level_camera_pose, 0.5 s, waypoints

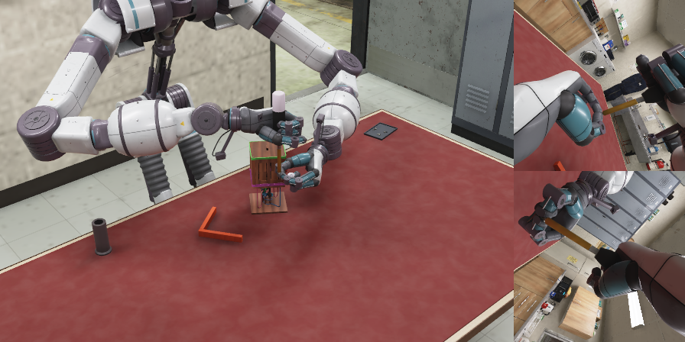R 103 801 1517, 77 1 -63, 63 1 77, 0, tips 47 75 129, 29 48 84, 8 48 83. L 40 956 1566, -91 -1 -41, -41 -16 90, 0, tips 25 -49 133, 28 -65 135, 9 -55 85. Base. Camera 1180, -1 51 86, 100 2 0
R526700629577501437563501577000t500500500i500500500m500500500 L510739642409499459459484590000t500500500i500500500m500500500 B500500500

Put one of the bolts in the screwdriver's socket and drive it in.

R526699629577502437563501577000t499504498i500506489m501508490 Lt501497498i500502499m500500499
